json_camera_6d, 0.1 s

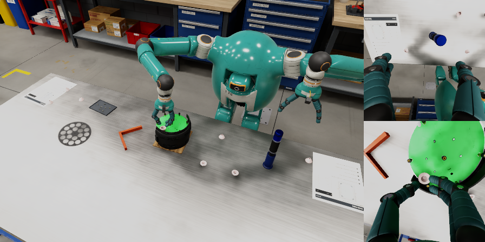R -93 7 1259, -9 74 66, 100 8 5, 18, tips 0 -18 146, 12 17 147, -12 17 147. L 481 -31 1044, 1 75 67, -91 -27 31, 126, tips 0 75 145, 12 -74 147, -12 -74 147. Base. Camera 1007, -1 -74 -67
{"right": {"position": [-0.093, 0.007, 1.259], "rotation": [0.011, -0.667, 0.745, 0.995, 0.078, 0.055], "gripper": 0.018, "thumb": [0.000, -0.018, 0.146], "index": [0.012, 0.017, 0.147], "middle": [-0.012, 0.017, 0.147]}, "left": {"position": [0.481, -0.031, 1.044], "rotation": [-0.410, 0.609, -0.679, -0.912, -0.269, 0.310], "gripper": 0.126, "thumb": [0.000, 0.075, 0.145], "index": [0.012, -0.074, 0.147], "middle": [-0.012, -0.074, 0.147]}, "base": [0.000, 0.000, 0.000]}

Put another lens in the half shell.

{"right": {"position": [-0.092, 0.004, 1.255], "rotation": [0.011, -0.667, 0.745, 0.995, 0.078, 0.055], "gripper": 0.018, "thumb": [0.000, -0.018, 0.146], "index": [0.012, 0.017, 0.147], "middle": [-0.012, 0.017, 0.147]}, "left": {"position": [0.481, -0.031, 1.044], "rotation": [-0.410, 0.609, -0.679, -0.912, -0.269, 0.310], "gripper": 0.126, "thumb": [0.000, 0.075, 0.145], "index": [0.012, -0.074, 0.147], "middle": [-0.012, -0.074, 0.147]}, "base": [0.000, 0.000, 0.000]}
